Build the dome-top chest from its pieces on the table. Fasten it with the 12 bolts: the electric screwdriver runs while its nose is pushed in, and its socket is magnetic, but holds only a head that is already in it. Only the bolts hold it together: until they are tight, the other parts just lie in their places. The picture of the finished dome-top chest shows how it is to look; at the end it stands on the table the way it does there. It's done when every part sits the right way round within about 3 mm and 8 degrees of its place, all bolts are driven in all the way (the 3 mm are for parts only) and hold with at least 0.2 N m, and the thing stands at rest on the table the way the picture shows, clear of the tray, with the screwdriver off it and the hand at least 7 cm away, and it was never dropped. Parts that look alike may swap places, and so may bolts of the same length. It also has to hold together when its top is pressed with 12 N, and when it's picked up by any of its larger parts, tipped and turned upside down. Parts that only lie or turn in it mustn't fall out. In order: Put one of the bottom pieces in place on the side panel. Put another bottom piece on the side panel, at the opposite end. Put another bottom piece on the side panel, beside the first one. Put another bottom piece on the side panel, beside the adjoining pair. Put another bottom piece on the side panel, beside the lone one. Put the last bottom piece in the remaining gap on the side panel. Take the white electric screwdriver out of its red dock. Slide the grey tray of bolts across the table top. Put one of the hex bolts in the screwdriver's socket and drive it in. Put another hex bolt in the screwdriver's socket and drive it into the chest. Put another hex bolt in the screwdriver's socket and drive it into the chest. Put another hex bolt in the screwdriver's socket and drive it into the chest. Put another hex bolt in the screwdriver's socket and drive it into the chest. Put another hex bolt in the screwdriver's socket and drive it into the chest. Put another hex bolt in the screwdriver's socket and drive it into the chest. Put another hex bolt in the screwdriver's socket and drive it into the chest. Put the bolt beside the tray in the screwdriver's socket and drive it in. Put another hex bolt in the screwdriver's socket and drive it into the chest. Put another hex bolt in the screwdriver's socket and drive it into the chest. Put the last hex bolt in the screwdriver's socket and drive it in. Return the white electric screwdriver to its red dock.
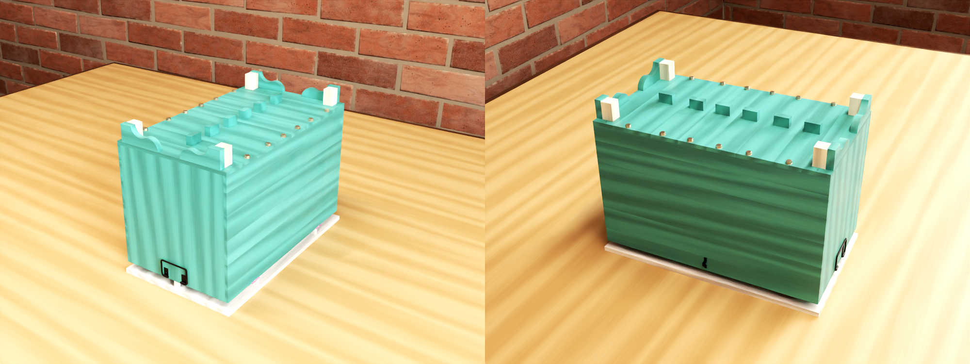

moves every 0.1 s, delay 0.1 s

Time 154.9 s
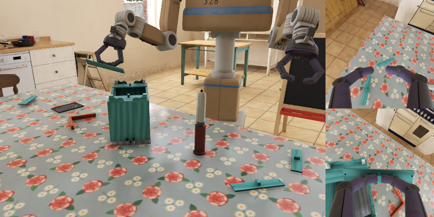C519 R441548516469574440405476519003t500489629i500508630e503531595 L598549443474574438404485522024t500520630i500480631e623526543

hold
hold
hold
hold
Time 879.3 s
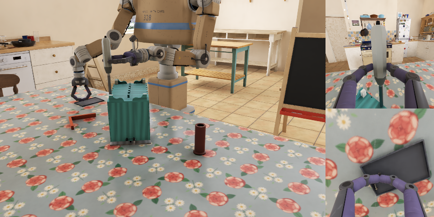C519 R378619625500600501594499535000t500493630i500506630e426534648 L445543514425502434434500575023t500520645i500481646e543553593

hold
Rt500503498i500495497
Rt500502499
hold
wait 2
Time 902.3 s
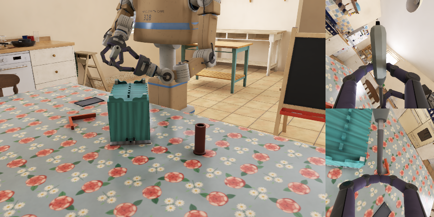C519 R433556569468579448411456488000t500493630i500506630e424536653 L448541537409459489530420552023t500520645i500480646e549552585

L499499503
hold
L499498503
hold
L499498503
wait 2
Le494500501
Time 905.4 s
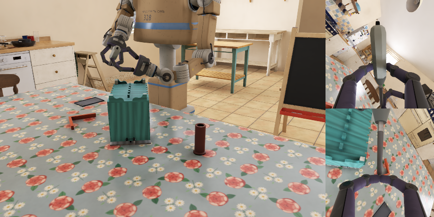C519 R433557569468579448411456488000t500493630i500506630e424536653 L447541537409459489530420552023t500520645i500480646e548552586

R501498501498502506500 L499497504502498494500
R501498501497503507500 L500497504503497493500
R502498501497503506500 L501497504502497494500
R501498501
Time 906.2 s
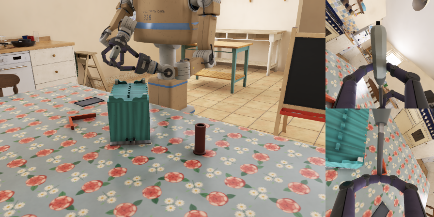C519 R434557568463577448413452491000t500493630i500506630e421533651 L447541537408465486524417550023t500520645i500480646e549553590

R500498501502496492500 L499499501497504508500
R500498501502496492500 L499499502497504508500
R500499502502496493500 L499499502497504508500
R500499502502497496500 L500499502
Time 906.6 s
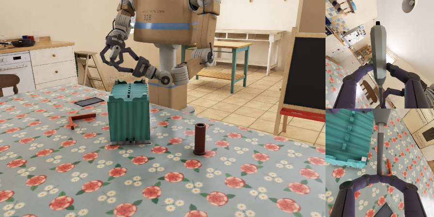C519 R434557569476583449408464484000t500493630i500506630e428539654 L447541537412452494538424552023t500520645i500480646e546550580

L500498501
R500498501500500500500
hold
hold
hold
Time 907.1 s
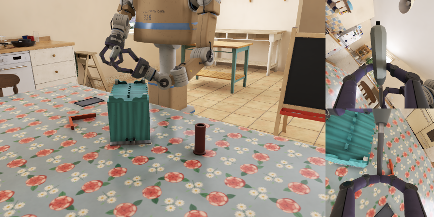C519 R434557569478583450408465482000t500494629i500506630e430539654 L447541537413451495539424553023t500520645i500480646e546549579

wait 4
Ri500491494
hold
hold
Rt500503498i500493496
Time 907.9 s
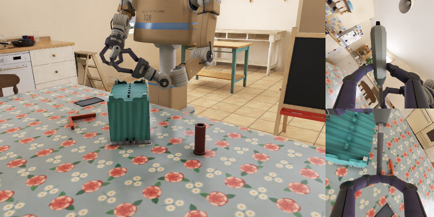C519 R434557569478583449408465482000t500494629i500504630e430539654 L447541537413451495539424553023t500520645i500480646e546549579

hold
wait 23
Rt500503499i500494497
Rt500499500i500500499
Rt500494501i500506500
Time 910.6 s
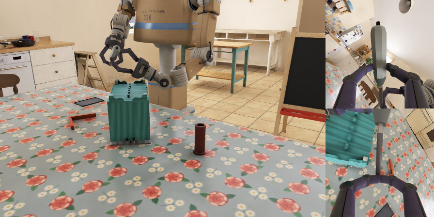C519 R434557569478583450408465482000t500494629i500504630e430539654 L447541537413451495539424553023t500520645i500480646e546549579

Rt500492501i500509501
hold
Rt500495501
hold
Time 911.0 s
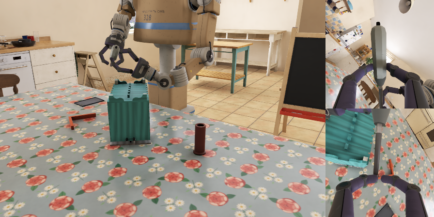C519 R434557569478583450408465482007t500487630i500511630e430539654 L447541537413451495539424553023t500520645i500480646e546549579

hold
R498501505501499500500 L501496499499499500500
R495504513502498501500 L503493493498498500500
R489510523504496501500t500501501 L507490488496494498500
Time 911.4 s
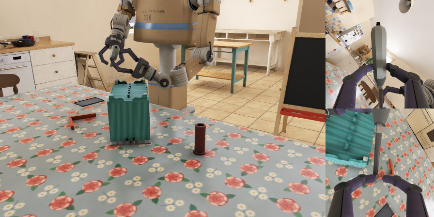C519 R433557569478584450408465481011t500485630i500513631e429540655 L448541536413451495539425553023t500520645i500480646e546549579

R483514531506492502500t500501500 L512489486493489494500
R476518536508490503500 L517489486490485492500
R471520537509488503500 L520488486489483491500
R467523536511486503500t500501500 L520488486489483490500
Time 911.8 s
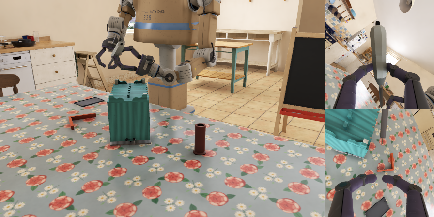C519 R425564581481587455412464468011t500486630i500513631e429547666 L453537530411458486523429566023t500520645i500481646e552552585

R464525536512485503500 L521488484489484489500
R465525533511485503500 L521489484489485489500
R466524531511484503500 L521490485488486489500
R465525529512483503500 L521490486488486489500
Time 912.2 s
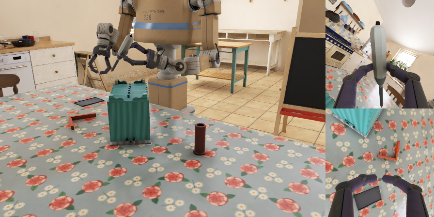C519 R412573594486592464421467447010t500487630i500513631e433550672 L461534524409468472499437578023t500520645i500481646e557553589

R463527528512482502500 L522489486488486488500
R464528526511482501500 L521490487489487487500
R465530525511482500500 L520491487489488486500
R466533524511481500500 L520492486489488485500
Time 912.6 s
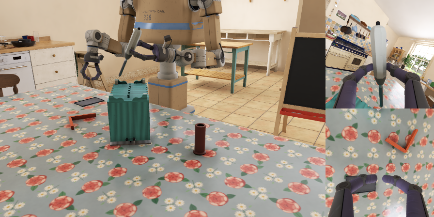C519 R398584605491597476438476425010t500487630i500513631e435551674 L469531517411478460473452584023t500520645i500481646e563554591

R469535521511482500500 L519493488489489485500
R471539519510482499500 L519494488489489484500
R475542516509483499500 L518495489490489484500
R481542512507485498500 L516498490490490484500
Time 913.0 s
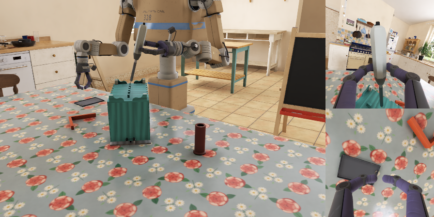C519 R384599613497599490460490409010t500487630i500513631e429549672 L478530511415491448451474583023t500520645i500481646e569553591

R488538507506488499500 L512501493490491484500
R494531504503492499500 L508506495492493486500
R498522502501496500500 L504512499496496492500
R500514502 L503512501
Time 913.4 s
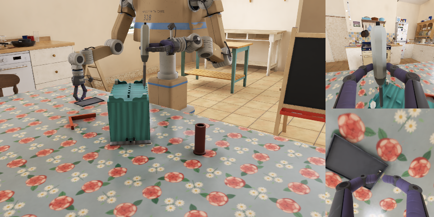C519 R379617617501600499477499403010t500487630i500513631e422545668 L483532507422503437437498578023t500520645i500481646e571552591

L501507502
L501500501500500500500
L500498501
hold
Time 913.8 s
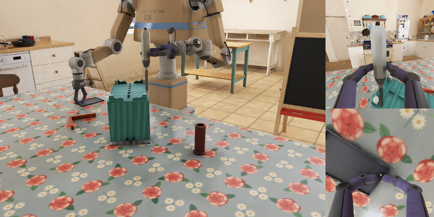C519 R379620617500600499478499403010t500487630i500513631e421545668 L484535507423503437437499577023t500520645i500481646e571552592

hold
hold
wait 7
L501499501
L501501501
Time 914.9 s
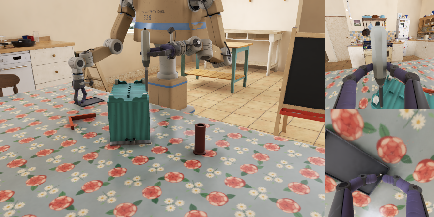C519 R379620617500600499478499403010t500487630i500513631e421545668 L484535507423503437437499577023t500520645i500481646e571552592

L502503500
L501503501
L501503501
hold
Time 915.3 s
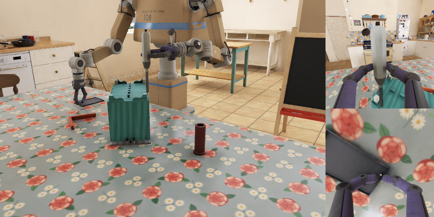C519 R379620617500600499478499403010t500487630i500513631e421545668 L484537506423503437437499577023t500520645i500481646e571553593

L501500501
hold
hold
hold
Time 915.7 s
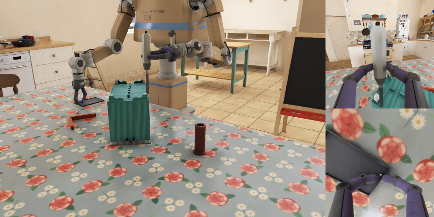C519 R379620617500600499478499403010t500487630i500513631e421545668 L484538506423504437437499577023t500520645i500481646e571553593

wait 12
L500498502
hold
L500499502
hold
hold
L500499501
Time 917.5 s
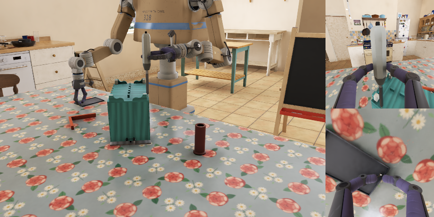C519 R379620617500600499478499403010t500487630i500513631e421545668 L484538506423503437437499577023t500520645i500481646e571553594

hold
L500499502
hold
hold
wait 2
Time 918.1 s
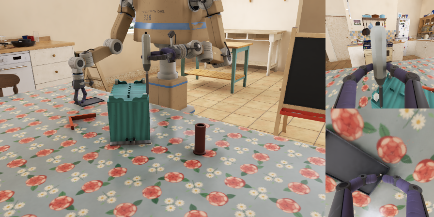C519 R379620617500600499478499403010t500487630i500513631e421545668 L484539506423503437437499577023t500520645i500481646e571553594

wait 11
L501501501
L501504501
L500505501
L500505502
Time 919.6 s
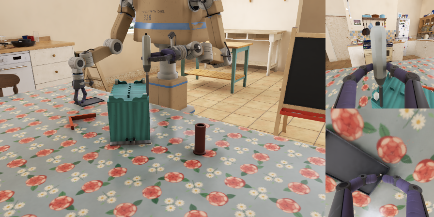C519 R379620617500600499478499403010t500487630i500513631e421545668 L484540506423503437437499577023t500520645i500481646e571553594

L500506502500500499500
hold
hold
L500504501
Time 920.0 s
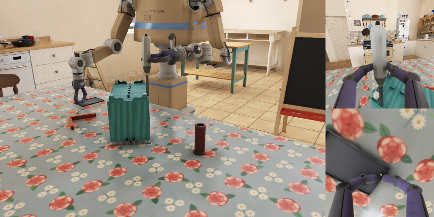C519 R379620617500600499478499403010t500487630i500513631e421545668 L484541506423503437437500577023t500520645i500481646e571553595

hold
hold
hold
hold
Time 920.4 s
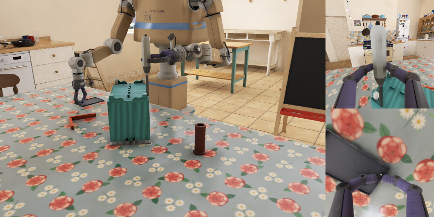C519 R379620617500600499478499403010t500487630i500513631e421545668 L484541506423503437437500577023t500520645i500481646e571553595

hold
L501504501
hold
L501505501
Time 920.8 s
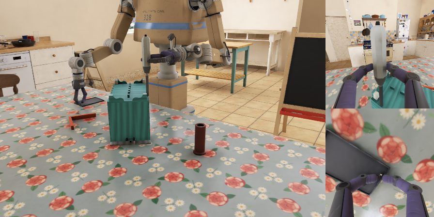C519 R379620617500600499478499403010t500487630i500513631e421545668 L484541506423503437437500577023t500520645i500481646e571553595

hold
L501504502
L501504502
hold
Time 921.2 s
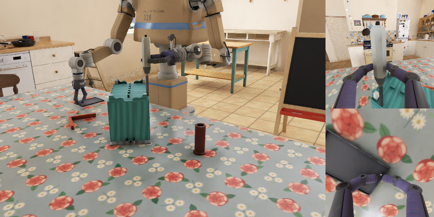C519 R379620617500600499478499403010t500487630i500513631e421545668 L484542506423503437437500577023t500520645i500481646e571553595

L501505501
hold
hold
hold
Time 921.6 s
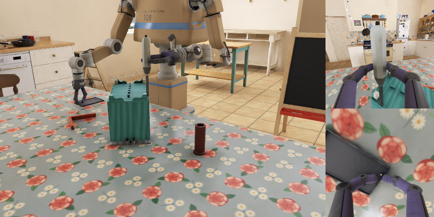C519 R379620617500600499478499403010t500487630i500513631e421545668 L484542506423503437437500577023t500520645i500481646e571553595

hold
L500505501
hold
hold
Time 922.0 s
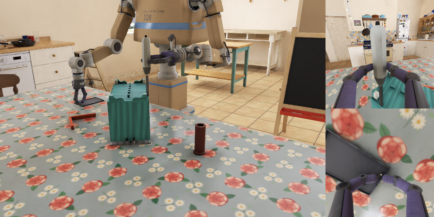C519 R379620617500600499478499403010t500487630i500513631e421545668 L484542506423503437436500577023t500520645i500481646e571553595

hold
L501504502
hold
L501505502
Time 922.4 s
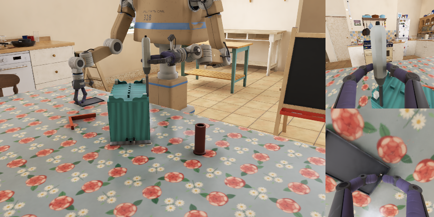C519 R379620617500600499478499403010t500487630i500513631e421545668 L484542506423503437436500577023t500520645i500481646e571553595

hold
hold
hold
L501504501
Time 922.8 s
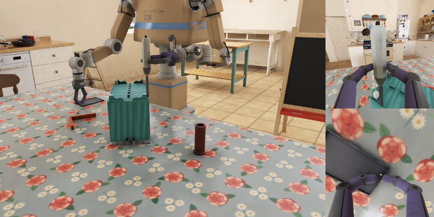C519 R379620617500600499478499403010t500487630i500513631e421545668 L484542507423503437436500577023t500520645i500481646e571553595

hold
L501505501
hold
hold
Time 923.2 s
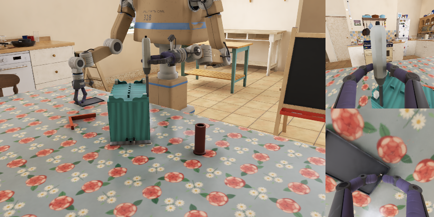C519 R379620617500600499478499403010t500487630i500513631e421545668 L484542506423503437436500577023t500520645i500481646e571553595

hold
hold
hold
hold
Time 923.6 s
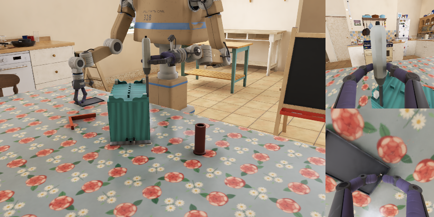C519 R379620617500600499478499403010t500487630i500513631e421545668 L484542506423503437436500577023t500520645i500481646e571553595

hold
R500500500501505500500
R499501500501509500500
R500501500500508500500 Lt500470485i500533484
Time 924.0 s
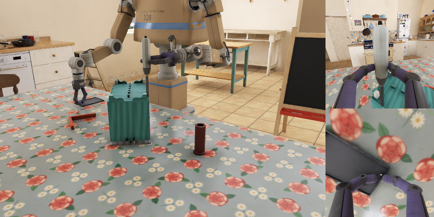C519 R378620617500600499472500404010t500487630i500513631e421544667 L484543506423503436436500577023t500523646i500483644e570553595

R500501501 L500505502t500470485
R501501503 Lt500472487i500537481
R501501504 Li500538479
R502502505 Lt500474488
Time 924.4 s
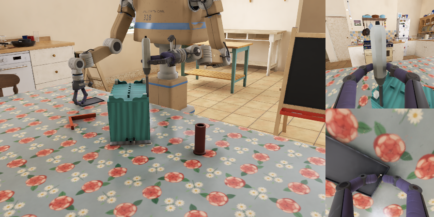C519 R378621617500600499469499405010t500487630i500513631e421545668 L484543506423503436436500577023t500520645i500480646e570553595

R502502505
R502501505
R502501506
R502501506
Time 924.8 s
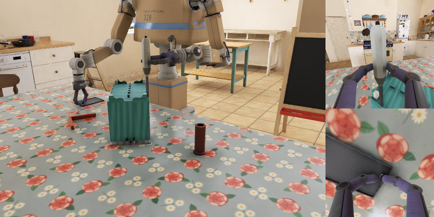C519 R379621619500600499469499405009t500487630i500513630e422546669 L484543506423503437436500577023t500520645i500481646e570553595

R502501506
R502501506
R502500505
R502500505i500501502
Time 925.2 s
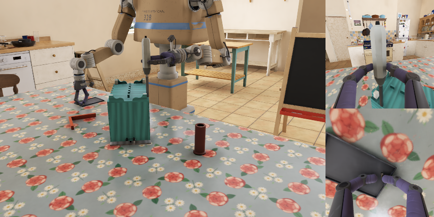C519 R379622620500600499469499405009t500487630i500513630e423547670 L484543506423503437436500577023t500520645i500481646e570553595

R502501505
R502501505
R502501505
R502500506 Li500539478
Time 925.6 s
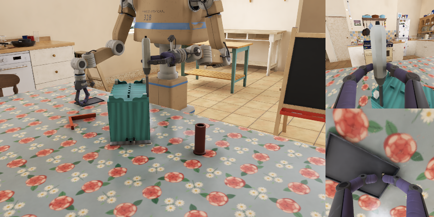C519 R380622622500600499469499405010t500487630i500513631e424548672 L484543506423503437436500577023t500520645i500481646e570553595

R502501506t500499500
hold
hold
hold
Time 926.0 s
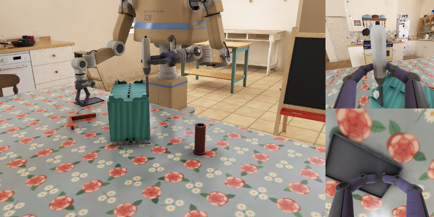C519 R380622623500600499469499405010t500486630i500513631e424548673 L484543506423503437436500577023t500520645i500481646e570553595

R501500502
hold
hold
hold
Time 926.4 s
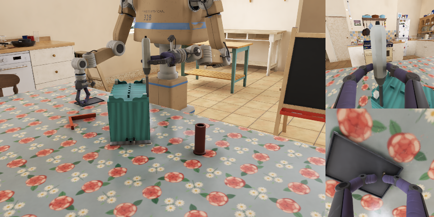C519 R380622623500600499469499405010t500486630i500513631e425548673 L484543506423503437436500577023t500520645i500481646e570553595

Ri500500501
Ri500500501
Ri500499500
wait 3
Ri500501500
hold
hold
Rt500500501
Ri500500501
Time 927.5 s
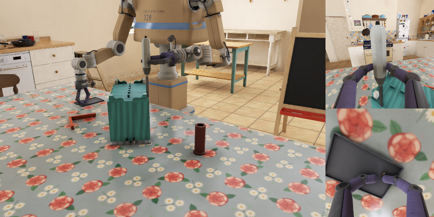C519 R380622624500600499469499405010t500487630i500513630e425548673 L484543506423503437436500577023t500520645i500481646e571553595

hold
hold
hold
Rt500499501
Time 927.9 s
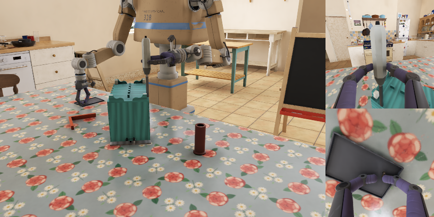C519 R380622624500600499469499405009t500487630i500513631e425548673 L484543506423503437436500577023t500520645i500481646e570553595

hold
hold
hold
Ri500501501
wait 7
Rt500498501
hold
hold
hold
Rt500499501
hold
hold
hold
R501498501
R501495501
R500492500
R500490500t500501500
R501493500t500501499i500500499
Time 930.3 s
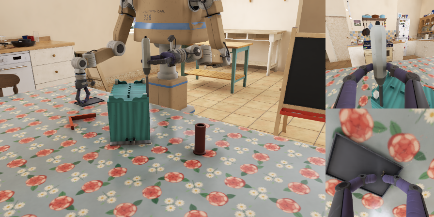C519 R380621624500600499469499405011t500485631i500514631e425549673 L484543506423503437436500577023t500520645i500481646e571553595

hold
hold
hold
hold
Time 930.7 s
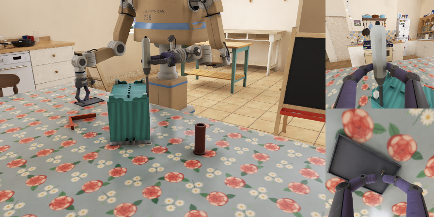C519 R380619624500600499469499405010t500487630i500513630e425549674 L484543506423503437436500577023t500520645i500481646e571553595

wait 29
Lt500475489
hold
hold
Li500539477
hold
hold
hold
hold
